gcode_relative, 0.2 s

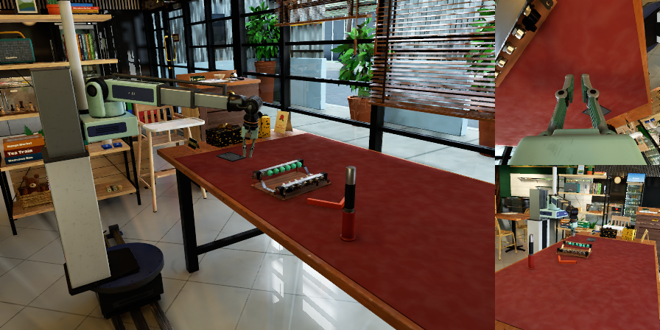R 532 -493 117, -6 19 -98, -82 55 15, 13. Base. Camera -262 -1909 593, 46 83 -31, 87 -50 -4

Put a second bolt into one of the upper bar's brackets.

G91 G1 X9.5 Y45.1 Z-2.3 A-3.6 B4.3 C-4.2 S13.4
